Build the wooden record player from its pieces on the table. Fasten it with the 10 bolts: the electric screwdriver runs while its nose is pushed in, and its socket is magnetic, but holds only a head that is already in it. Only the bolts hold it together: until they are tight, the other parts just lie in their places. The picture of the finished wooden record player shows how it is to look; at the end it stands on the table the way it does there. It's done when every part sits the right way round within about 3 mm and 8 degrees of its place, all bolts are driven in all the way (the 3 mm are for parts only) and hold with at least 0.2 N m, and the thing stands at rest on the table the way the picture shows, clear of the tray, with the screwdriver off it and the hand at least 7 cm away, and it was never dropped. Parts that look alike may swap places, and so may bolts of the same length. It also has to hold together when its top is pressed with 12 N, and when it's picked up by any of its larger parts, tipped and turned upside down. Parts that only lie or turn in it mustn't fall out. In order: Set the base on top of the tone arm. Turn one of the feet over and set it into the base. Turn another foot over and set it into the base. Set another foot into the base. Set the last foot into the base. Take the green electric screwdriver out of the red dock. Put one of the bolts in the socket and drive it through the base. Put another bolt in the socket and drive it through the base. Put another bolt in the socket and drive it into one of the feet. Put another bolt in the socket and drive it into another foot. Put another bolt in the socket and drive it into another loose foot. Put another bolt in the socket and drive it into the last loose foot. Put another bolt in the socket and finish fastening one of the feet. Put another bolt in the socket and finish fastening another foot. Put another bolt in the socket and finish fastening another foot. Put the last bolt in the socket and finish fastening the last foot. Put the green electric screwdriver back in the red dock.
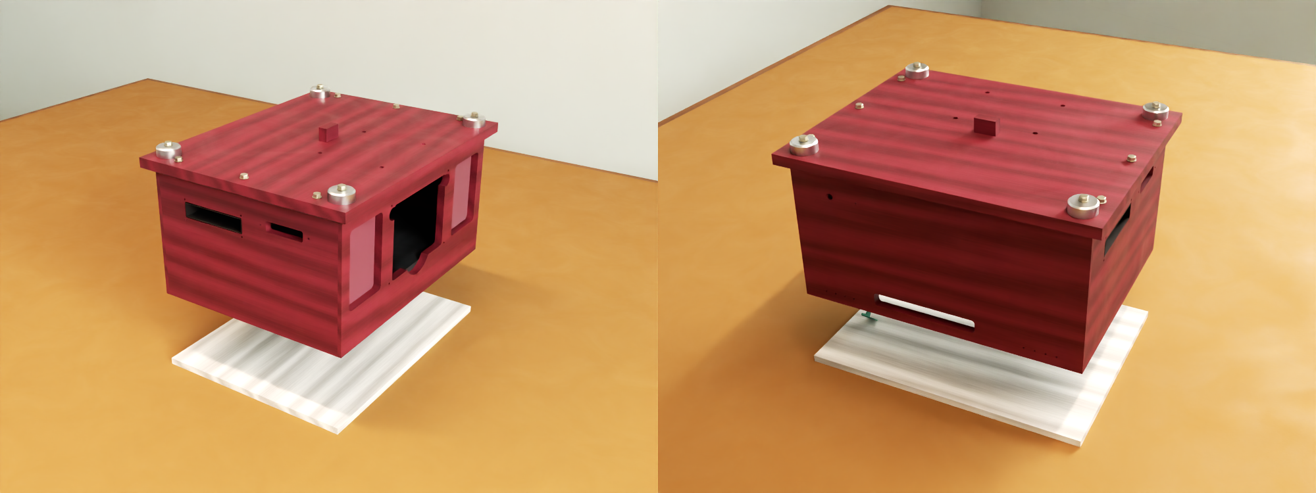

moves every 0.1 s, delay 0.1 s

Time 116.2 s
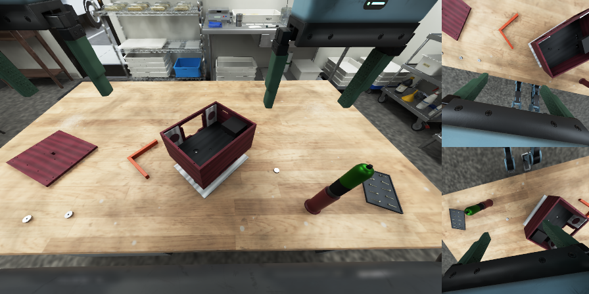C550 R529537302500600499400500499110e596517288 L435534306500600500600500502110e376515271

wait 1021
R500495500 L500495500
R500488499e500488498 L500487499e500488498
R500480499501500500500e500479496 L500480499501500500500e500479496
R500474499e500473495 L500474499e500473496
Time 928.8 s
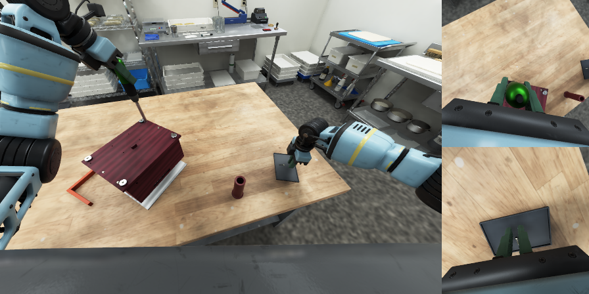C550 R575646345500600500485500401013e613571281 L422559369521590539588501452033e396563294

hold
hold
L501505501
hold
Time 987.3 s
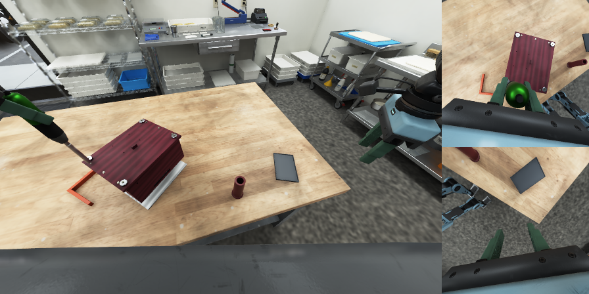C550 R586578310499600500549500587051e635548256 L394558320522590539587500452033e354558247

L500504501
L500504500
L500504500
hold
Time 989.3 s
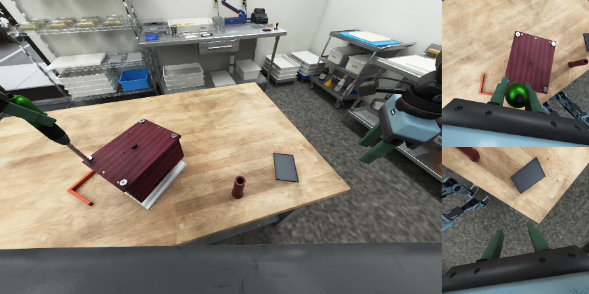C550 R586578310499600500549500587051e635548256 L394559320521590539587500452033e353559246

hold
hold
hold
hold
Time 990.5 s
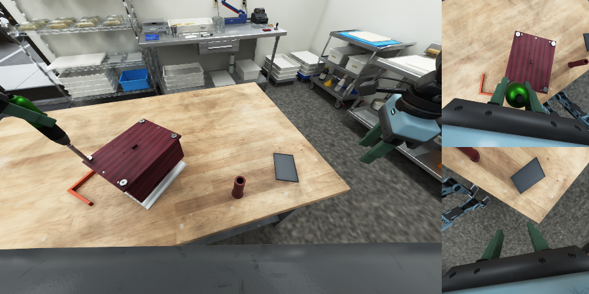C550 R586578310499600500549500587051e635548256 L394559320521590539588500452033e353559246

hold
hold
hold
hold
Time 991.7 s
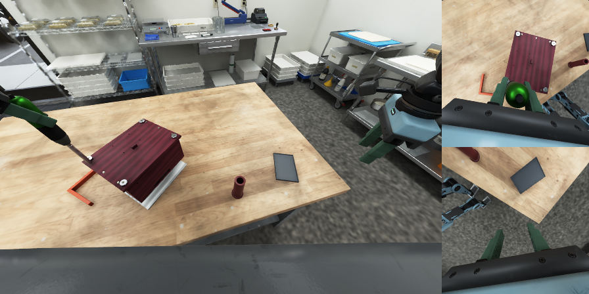C550 R586578310499600500549500587051e635548256 L394560320521590539587500452033e353559246

L500504501
hold
hold
L500504500
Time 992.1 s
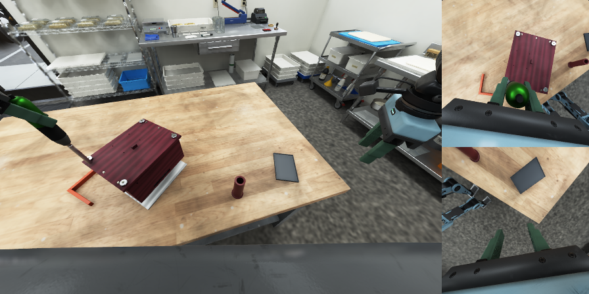C550 R586578310499600500549500587051e635548256 L394560320521590539587500452033e353559246

hold
L500504501
hold
hold
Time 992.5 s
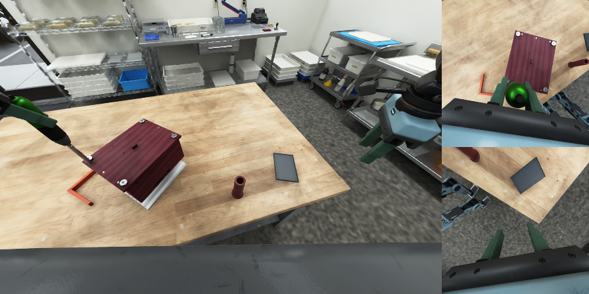C550 R586577310499600500549500587051e635548256 L394560320521590539588500452033e353559245

hold
hold
L500504501
hold
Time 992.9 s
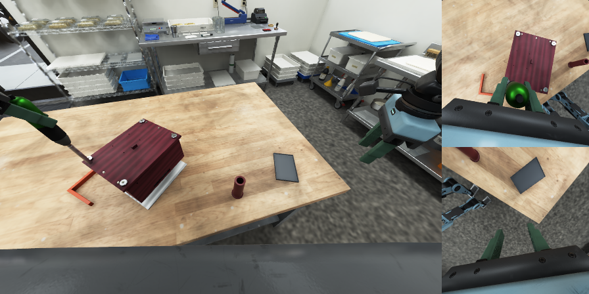C550 R586577310499600500549500587051e635548256 L394560320521590539588500452033e353559245

hold
hold
L500504500
hold
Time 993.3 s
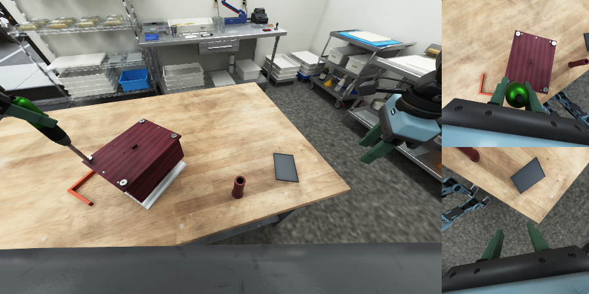C550 R586578310499600500549500587051e635548256 L394560320521590539588500452033e353559245

L500504501
hold
hold
hold
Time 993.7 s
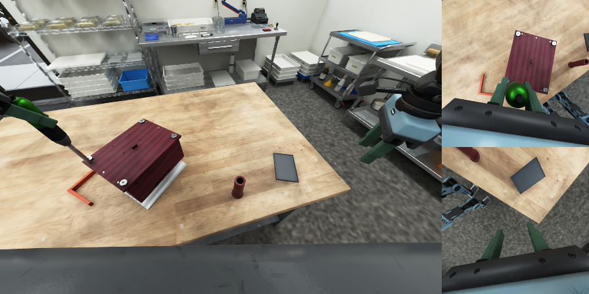C550 R586578310499600500549500587051e635548256 L394560320521590539588500452033e353559245

hold
hold
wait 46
L501497501e499497501
L501489502e500492505
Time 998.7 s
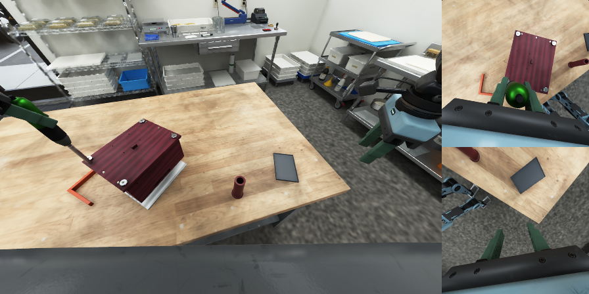C550 R586577310499600500549500587051e635548256 L394560320521590539587500452033e353559245

L503478501500501500500e502488510
L506464500e503483515
L519468499501506500500e505482519
L535477498500512500500e507483522
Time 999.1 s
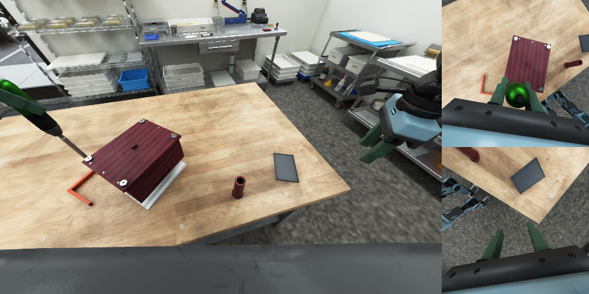C550 R586577309499600500549500587051e635548256 L396549320522590538587500450033e354553249

L547484498500515500500e509482522
L551490496500515500500e511485522
L552494495501514499500
L552499495500513499500e515495528
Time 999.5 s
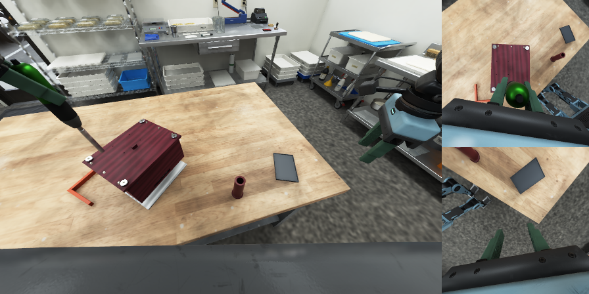C551 R586578310499600500549500587051e635549256 L416544319529590533574500433033e358547260

L551500497499512500500e517491528
L551498497500512500500
L551497498501511500500
L550505499499511500500
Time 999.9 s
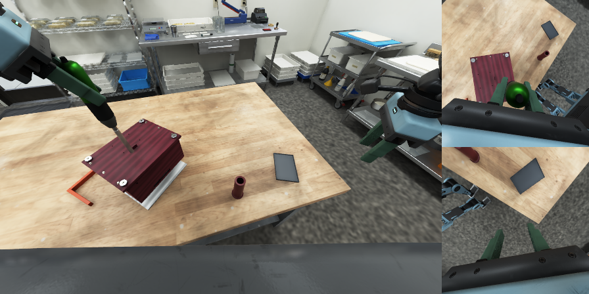C550 R586577310499600500549500587051e635548256 L439543317535590527560500420033e366543272

L550502498500510500500e528495529
L551503495500510500500
L551503493500511500500
L550505495500511500500
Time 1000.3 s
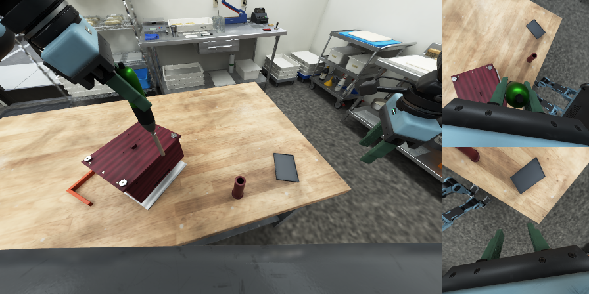C551 R586577309499600500549500587051e635548256 L461545315538590520547500412033e379541285

L549509498500510500500
L548512500500510500500
L547513499500511500500
L547512497500511500500
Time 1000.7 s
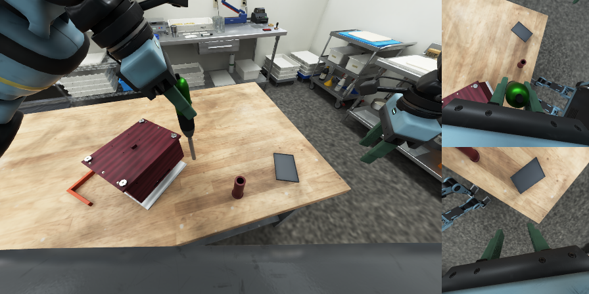C551 R586577309499600500549500587051e635548256 L482549315540590514532500405033e394542295

L546515497500512500500e534504513
L545521497500513500500
L542525498500513499500
L537529499500512499500
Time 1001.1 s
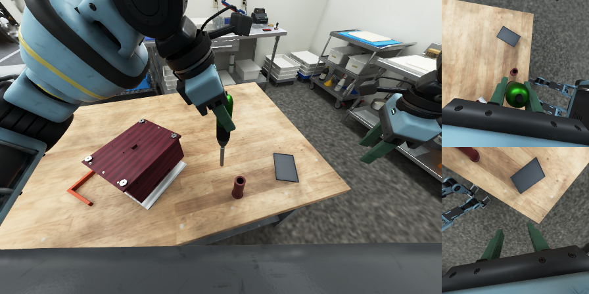C550 R586577310499600500549500587051e635548256 L502557313542591506514500401033e410544302

L530532500500509499500
L523534500500505499500
L514527499501503499500
L507517498
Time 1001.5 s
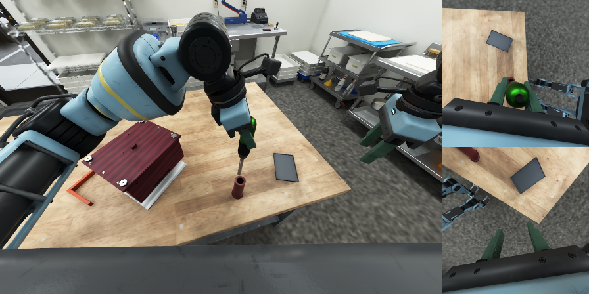C551 R586577310499600500549500587051e635548256 L515572313543590501502500400033e420552303

L503507499
hold
hold
L499499500
hold
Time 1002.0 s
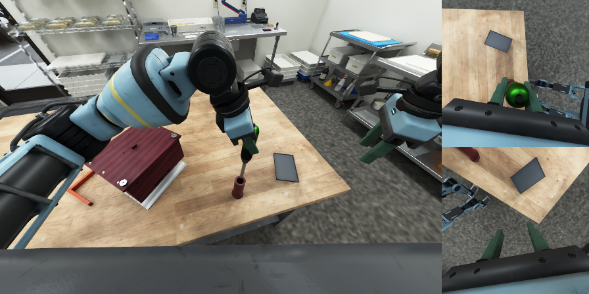C551 R586577310499600500549500587051e635548256 L516575313544590501502500400033e421555303

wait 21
L500500500
L499505500499500500500
L498511499
L498519499
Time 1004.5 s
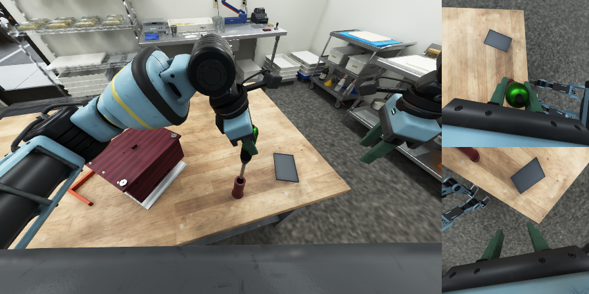C550 R586577310499600500549500587051e635548256 L516576313544590500502500400033e421556303

L499525499e493513498
L500527499
L500528499
L500527499
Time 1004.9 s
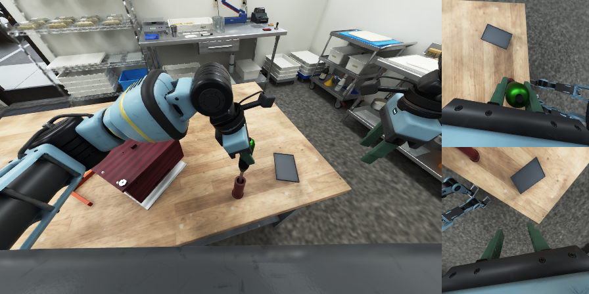C551 R586577309499600500549500587051e635548256 L516587312544590500502500400033e419561302

L499527499
L499527499
L499527500
L499521500
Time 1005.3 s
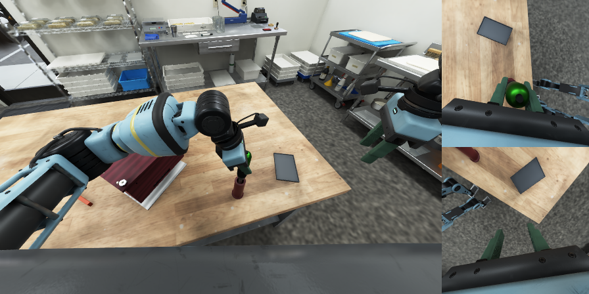C551 R586577309499600500549500587051e635548256 L515599312544590500502500400033e418568300

L499513500
L500506499
hold
L500499500
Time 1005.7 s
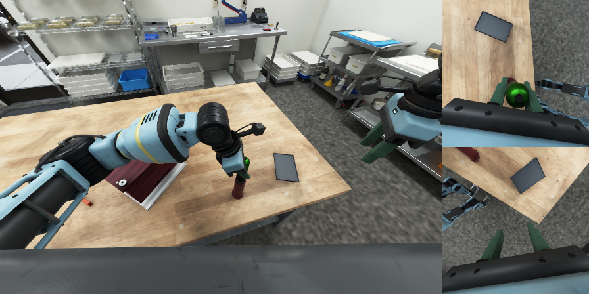C551 R586577309499600500549500587051e635548256 L515605312544590500502500400033e417572299

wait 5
L500501500
L500504501
L500506501500500499500
L501506501
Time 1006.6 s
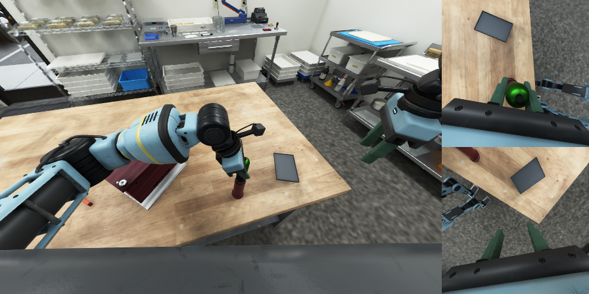C551 R586577309499600500549500587051e635548256 L515605312544590500502500400033e417573299

L501506501
L500499500
hold
hold
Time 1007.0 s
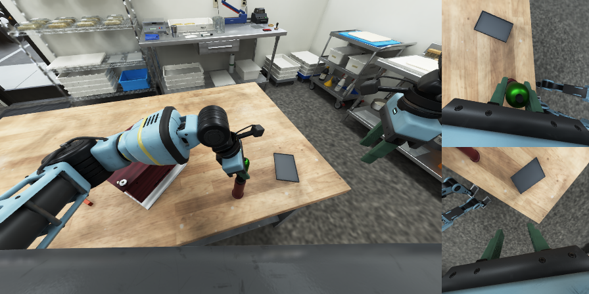C550 R586577309499600500549500587051e635548256 L515607313545589500502500400033e417573298

hold
hold
hold
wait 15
L500500500500500500520
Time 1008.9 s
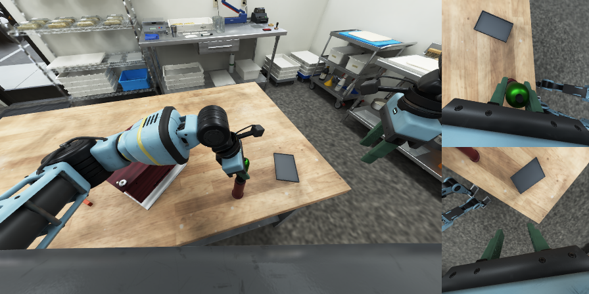C551 R586577309499600500549500587051e635548256 L515606312545590500502500400033e417573298

L499500499
L498499499
L496495500
L494487501
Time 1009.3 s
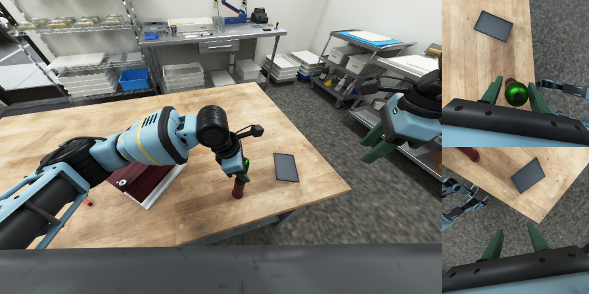C550 R586577309499600500549500587051e635548256 L515606312545590500502500400053e416573298

L488475500
L483465498
L481459499
L478459499500498501500
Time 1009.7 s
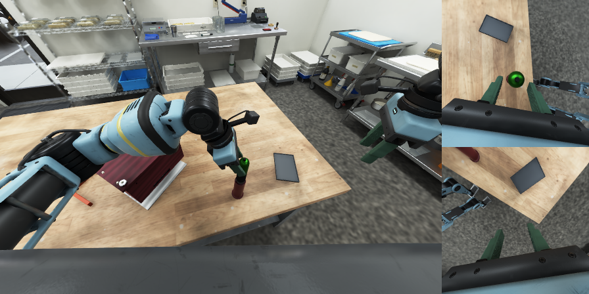C550 R586577309499600500549500587051e635548256 L509594312545589501502500400053e413569299

L474462500500492501500
L469468501499484500500
L462476501499477500500
L457484501500473501500e464486487
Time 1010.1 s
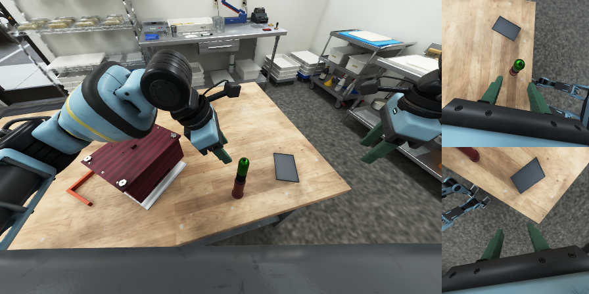C551 R586577309499600500549500587051e635548256 L497578312544590508519499402053e404560298

L452489500499474503500
L450492499497476505500
L450492499496477506500
L450492498496478506500
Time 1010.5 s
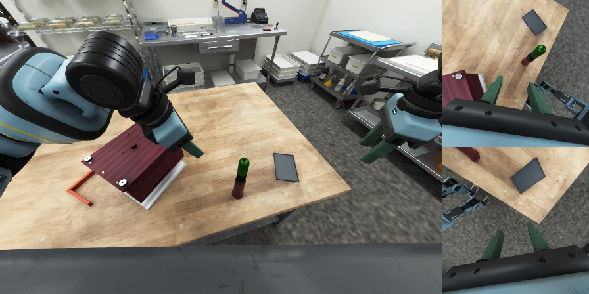C550 R586577309499600500549500587051e635548256 L476574312533592521555499416053e389555292

L449492498496479505500
L447491499495480504500
L446492499495480504500
L446494498495480504500e471490471
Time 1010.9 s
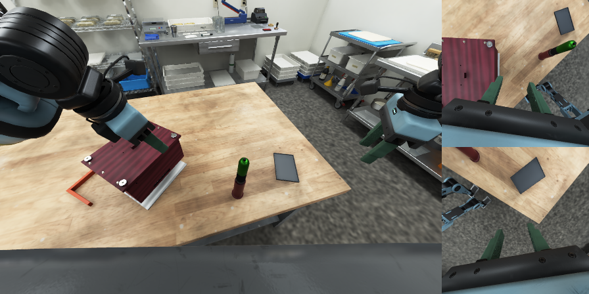C550 R586577309499600500549500587051e635548256 L453570311520595524578499438053e376551283

L448495497495480504500
L450495498494479503500
L451496498494478503500e479489470
L450497498493477503500
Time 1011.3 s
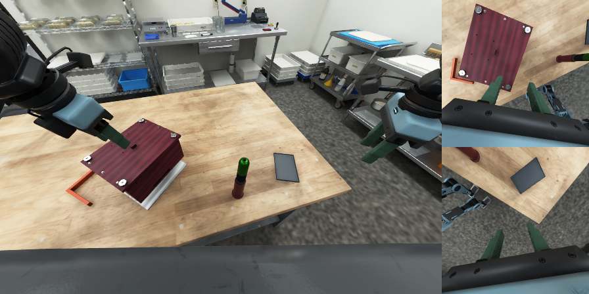C551 R586577309499600500549500587051e635548256 L431567310509598520594499465053e365547270

L451497497493476502500
L455499495492475501500e487496476
L460499495491475500500
L466499495491479500500
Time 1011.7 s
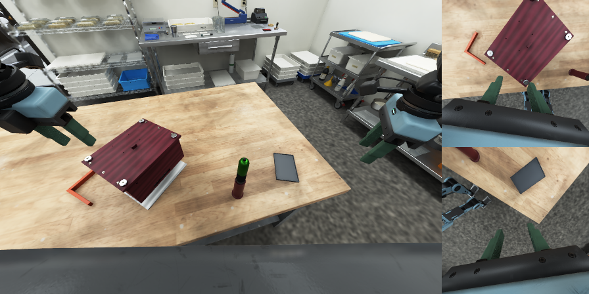C550 R586577309499600500549500587051e635548256 L410567309501599511600499501053e357544258

L476500496492487500500
L486501497494493500500
L494501498
hold
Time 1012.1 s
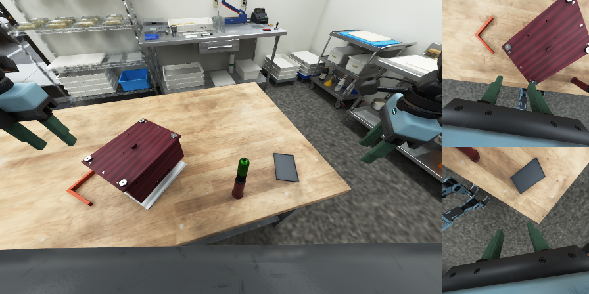C551 R586577309499600500549500587051e635548256 L401567307500600500598500520053e356544254

hold
hold
hold
hold
